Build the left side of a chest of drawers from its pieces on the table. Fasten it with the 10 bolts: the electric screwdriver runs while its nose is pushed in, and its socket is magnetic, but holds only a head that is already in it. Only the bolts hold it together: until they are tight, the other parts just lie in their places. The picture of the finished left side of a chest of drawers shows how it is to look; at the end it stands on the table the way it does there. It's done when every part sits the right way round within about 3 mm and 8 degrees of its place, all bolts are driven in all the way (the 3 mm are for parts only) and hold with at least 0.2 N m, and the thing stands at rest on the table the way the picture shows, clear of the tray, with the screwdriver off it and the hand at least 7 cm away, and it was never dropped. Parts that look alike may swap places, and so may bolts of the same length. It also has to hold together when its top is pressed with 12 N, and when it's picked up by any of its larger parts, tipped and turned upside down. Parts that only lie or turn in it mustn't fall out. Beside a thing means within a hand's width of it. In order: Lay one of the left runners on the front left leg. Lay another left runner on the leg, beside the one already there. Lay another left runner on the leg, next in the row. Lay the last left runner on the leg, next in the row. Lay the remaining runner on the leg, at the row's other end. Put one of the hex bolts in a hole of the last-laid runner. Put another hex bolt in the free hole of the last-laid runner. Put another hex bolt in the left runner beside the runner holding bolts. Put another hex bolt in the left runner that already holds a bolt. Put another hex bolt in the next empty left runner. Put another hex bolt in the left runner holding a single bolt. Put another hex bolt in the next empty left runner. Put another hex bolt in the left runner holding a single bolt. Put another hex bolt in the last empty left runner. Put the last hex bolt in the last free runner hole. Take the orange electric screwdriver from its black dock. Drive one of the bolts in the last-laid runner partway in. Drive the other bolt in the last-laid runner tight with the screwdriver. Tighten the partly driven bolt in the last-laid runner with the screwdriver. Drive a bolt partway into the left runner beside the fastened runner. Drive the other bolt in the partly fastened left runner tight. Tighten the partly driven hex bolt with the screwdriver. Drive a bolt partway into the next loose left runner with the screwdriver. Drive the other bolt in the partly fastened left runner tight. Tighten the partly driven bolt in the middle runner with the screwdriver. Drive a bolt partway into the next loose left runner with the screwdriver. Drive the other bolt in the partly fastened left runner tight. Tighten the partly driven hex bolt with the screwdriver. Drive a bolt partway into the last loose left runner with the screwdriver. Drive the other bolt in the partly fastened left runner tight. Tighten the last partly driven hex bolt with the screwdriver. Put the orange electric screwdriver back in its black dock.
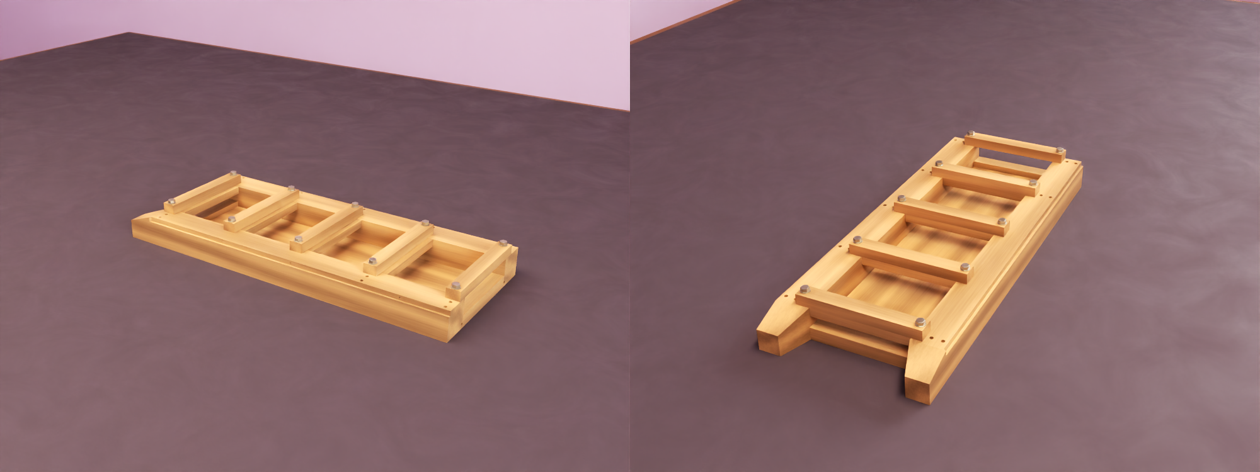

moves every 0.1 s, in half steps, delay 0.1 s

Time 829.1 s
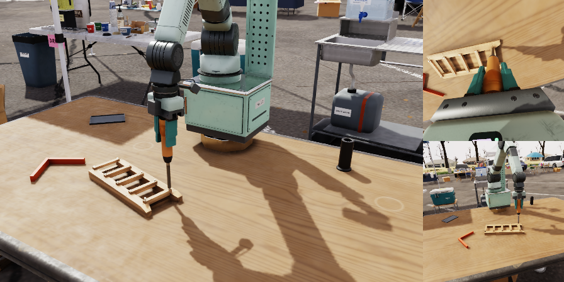C524 R471613494496600496569500428034e494492544

hold
hold
hold
hold
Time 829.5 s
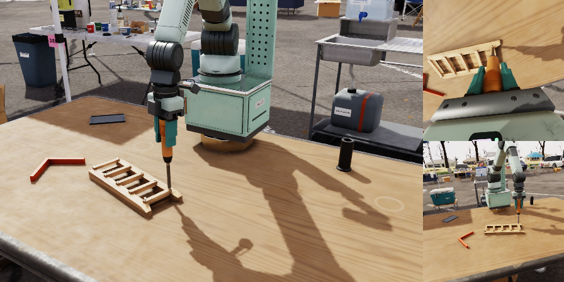C524 R471613494496600496569500428034e494492544

hold
hold
R496504496502500496500
R490498488508500492500
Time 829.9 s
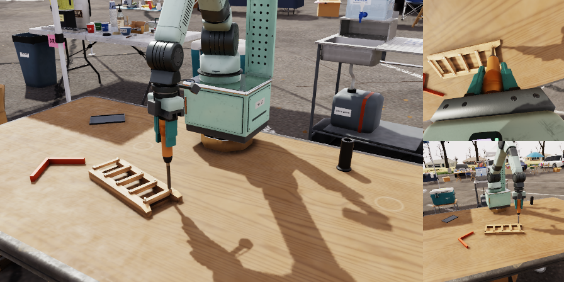C524 R471613494497600496569500428034e494492544

R480498478514500484500
R472504472520500478500
R466508468522500474500
R466510466522500474500
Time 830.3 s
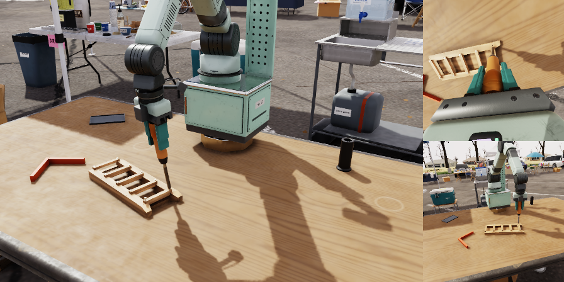C524 R466613489511599510569500428034e487498539

R468512468522500476500
R472514470520500478500
R480508478512500484500
R486498490506500492500
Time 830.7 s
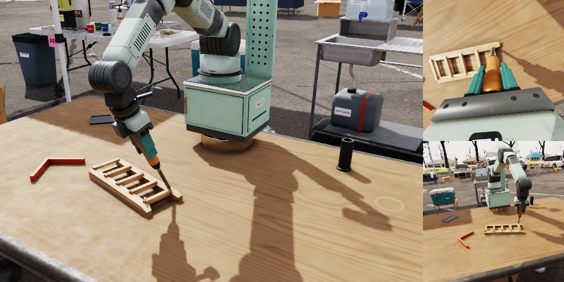C524 R460615482528592527569500428034e476516530

R492484494498500500500
R496472496494500506500
R494468494488500514500
R490472490480500522500
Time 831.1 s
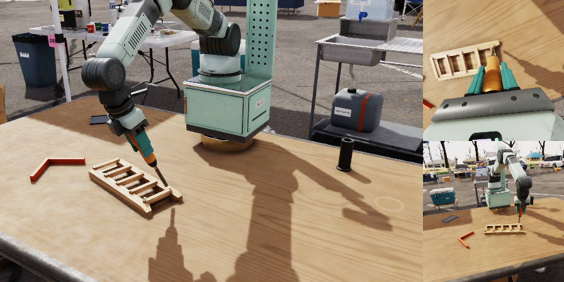C524 R458612481526593524569499428034e474517529

R486480488476500526500
R486484488476500526500
R488488488476500526500
R490492490478500524500
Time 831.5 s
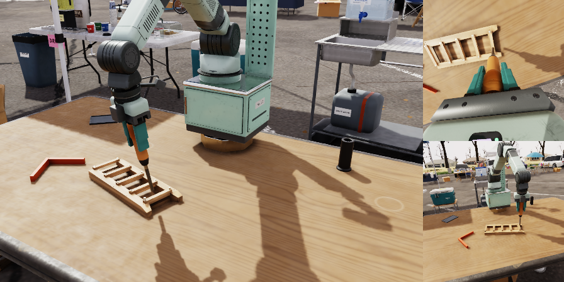C524 R455608478508599507569500428034e481506535

R494498492484500518500
R496502496490500510500
R498502498494500506500
hold
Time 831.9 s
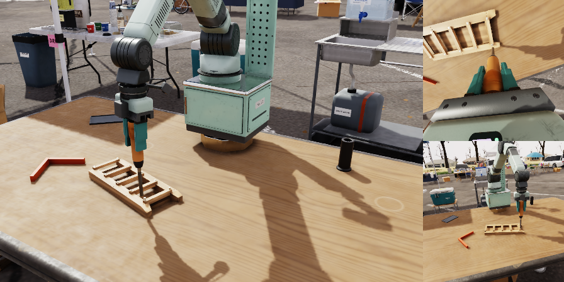C524 R454608477497600496569500428034e485500538

R500500500
hold
hold
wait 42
R504500504
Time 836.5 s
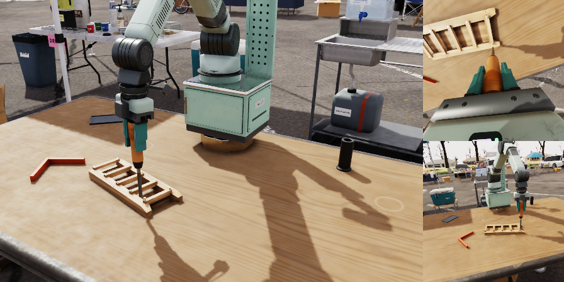C524 R454608477496600495569500428034e486500538

R508504510
R510506512
R508504510
R506502506
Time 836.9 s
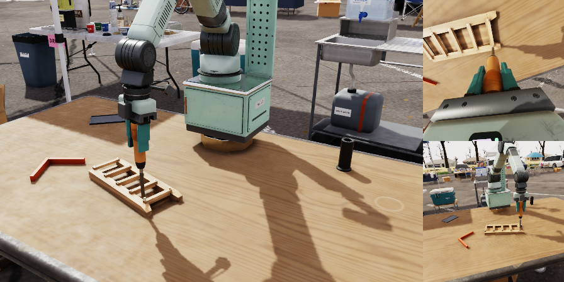C524 R455610479496600495569500428034e486499538

hold
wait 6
R500500500
R500502500
R500504500
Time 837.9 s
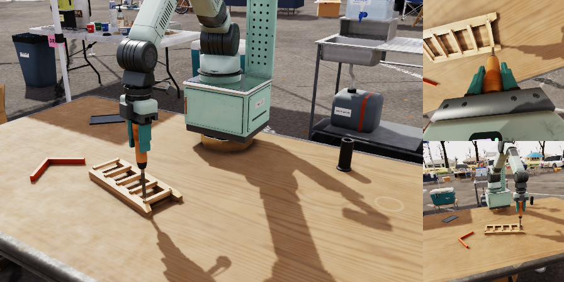C524 R456610479496600495569500428034e487499538

R500504500
R500504500
hold
hold
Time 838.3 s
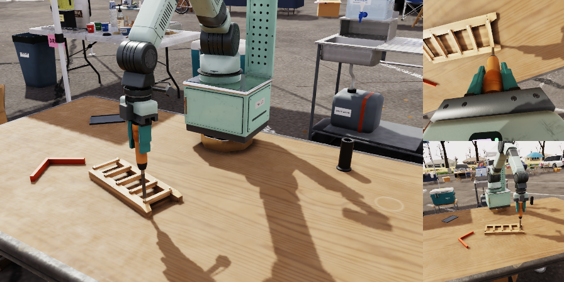C524 R456611479496600495569499428034e486500538

hold
hold
hold
hold
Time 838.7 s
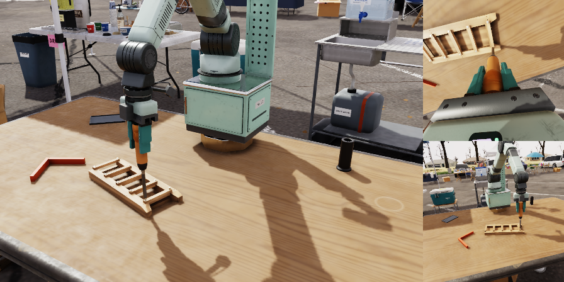C524 R456611479496600495569499428034e486500538

R498502500
hold
hold
R498500500
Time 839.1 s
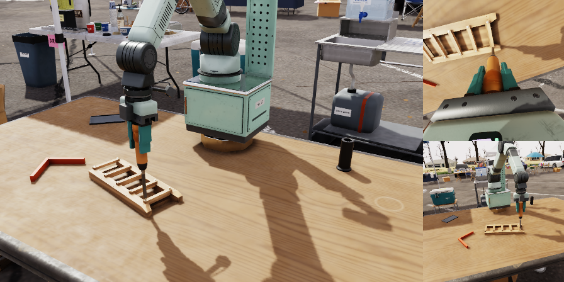C524 R456611479497600496569499428034e486500538

hold
R500500500
R502502500
hold
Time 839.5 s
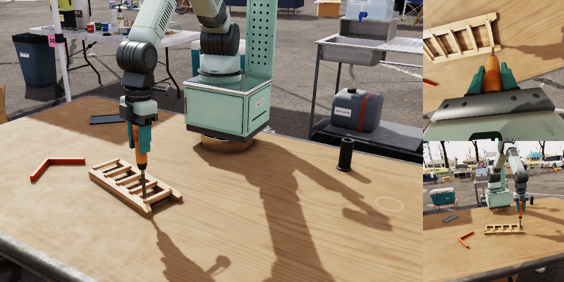C524 R456611479496600496569500428034e486500538

R500500502
hold
R498500502
hold
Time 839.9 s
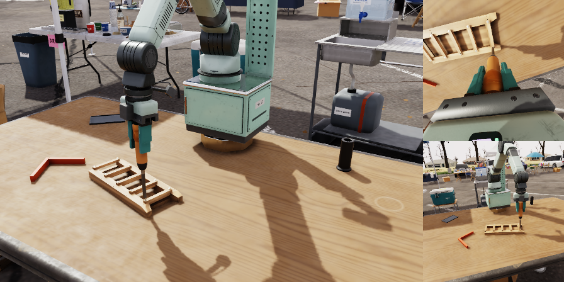C524 R456611479496600495569499428034e486499538

R496502500
R498500498
R500500496
hold
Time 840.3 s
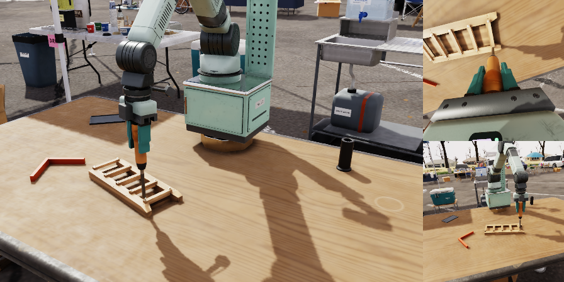C524 R456611479496600496569500428034e486500538

R502502496
R504500498
R504500502
R502500504
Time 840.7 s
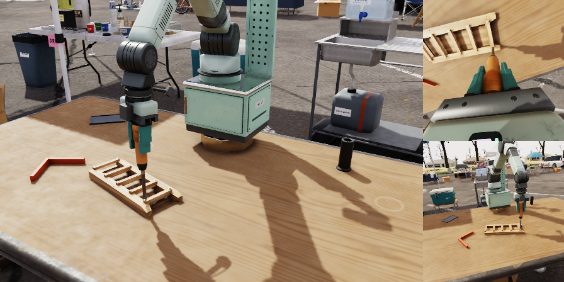C524 R456611479496600496569500428034e486500538

R498500504
hold
R498500502
R498500500
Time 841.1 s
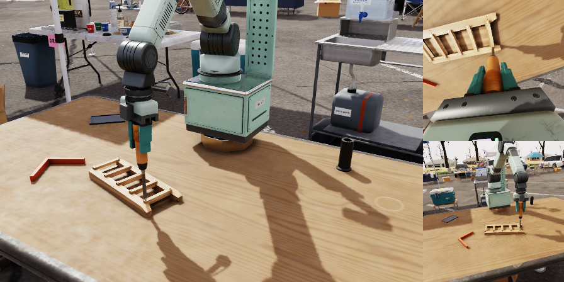C524 R456611479496600495569499428034e486499538

hold
R500502498
hold
hold
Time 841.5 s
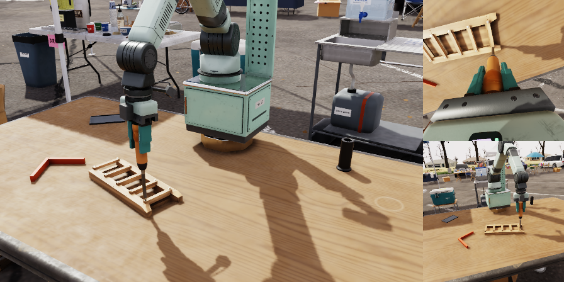C524 R456611479496600496569499428034e486500538

hold
hold
hold
hold
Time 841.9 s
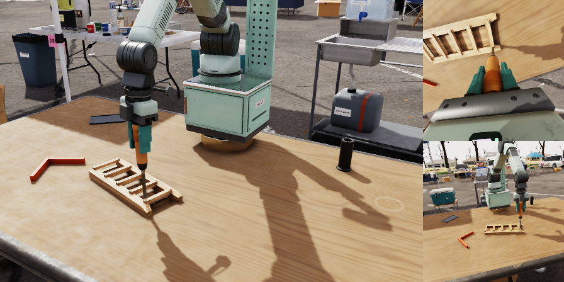C524 R456611479496600496569499428034e486500538

R498500500
hold
hold
hold
